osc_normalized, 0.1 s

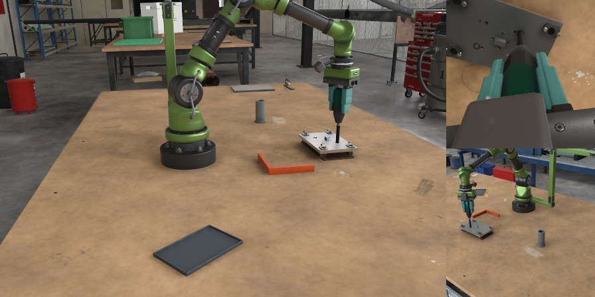R 465 -27 906, 1 1 -100, 50 -87 0, 34. Camera -70 -1216 1199, 14 94 -32, 99 -15 -2

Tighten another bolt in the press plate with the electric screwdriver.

[0.009, 0.002, 0.062, 0.000, 0.000, 0.000, 1.00]
